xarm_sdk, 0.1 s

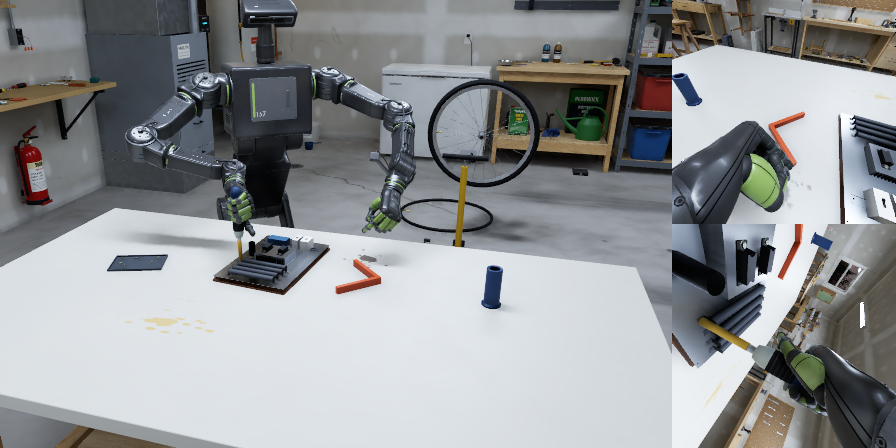R 590 -293 917, 61 -74 -28, 76 65 -6, 0, tips 65 97 78, 21 30 73, 5 28 62, -11 28 58, -27 38 70. L 637 95 858, -17 -61 -77, -98 15 10, 0, tips 21 -44 80, 17 -47 124, 6 -44 74, -10 -40 66, -22 -38 60. Base. Camera 2039 -590 1476, -86 36 -36, 39 92 0
right.set_servo_cartesian([590.5, -292.7, 916.8, -168.5, 73.7, 141.5])
right.set_gripper_position(0)
right.move_thumb(64.5, 96.8, 77.6)
right.move_index(21.1, 30.4, 73.2)
right.move_middle(5.2, 28.5, 62.1)
right.move_ring(-11.0, 27.7, 57.8)
right.move_little(-27.3, 37.5, 70.2)
left.set_servo_cartesian([637.5, 95.3, 857.6, 172.6, -39.1, -94.0])
left.set_gripper_position(0)
left.move_thumb(21.5, -44.1, 80.4)
left.move_index(17.3, -47.0, 124.1)
left.move_middle(6.1, -43.5, 74.3)
left.move_ring(-10.3, -40.1, 65.6)
left.move_little(-22.2, -38.5, 59.6)
base.move(0.0, 0.0, 0.0)

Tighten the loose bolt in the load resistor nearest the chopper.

right.set_servo_cartesian([590.2, -293.1, 913.8, -168.4, 74.1, 141.5])
right.set_gripper_position(4)
right.move_thumb(64.1, 95.8, 79.6)
right.move_index(21.3, 29.8, 69.5)
right.move_middle(5.5, 30.7, 58.9)
right.move_ring(-10.9, 29.8, 54.4)
right.move_little(-27.5, 38.7, 68.1)
left.set_servo_cartesian([637.8, 95.1, 857.6, 172.6, -39.1, -93.9])
left.move_thumb(21.5, -44.1, 80.3)
left.move_index(16.9, -46.9, 124.0)
left.move_middle(6.2, -43.4, 75.0)
left.move_ring(-10.3, -40.0, 65.5)
left.move_little(-22.2, -38.4, 59.5)
